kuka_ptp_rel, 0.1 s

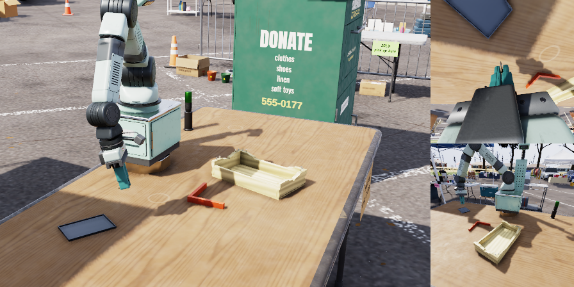R joints 68 43 -4 110 32 32 57, 193 -441 133, 21 10 -97, -40 92 0, 6. Camera 987 -1631 770, -37 87 -34, 92 39 2

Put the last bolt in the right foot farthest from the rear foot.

PTP_REL {A1 0.66, A2 -0.14, A3 1.53, A4 -0.61, A5 -1.96, A6 2.83, A7 -4.21}
GRIP(0.1)
